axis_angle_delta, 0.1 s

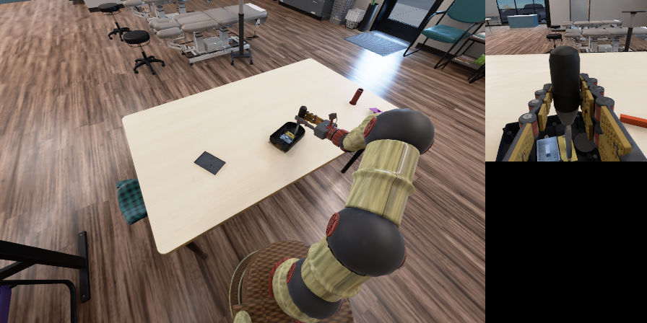R 743 -227 177, 89 43 -17, 44 -90 0, 36. Base. Camera 51 177 794, 58 -8 -81, -13 -99 0

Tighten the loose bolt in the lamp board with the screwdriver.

position: 0.0 0.0 -0.3; rotation: -0.32 -0.63 -0.71 0.1; gripper: 0.0
base: 0.0 0.0 0.0
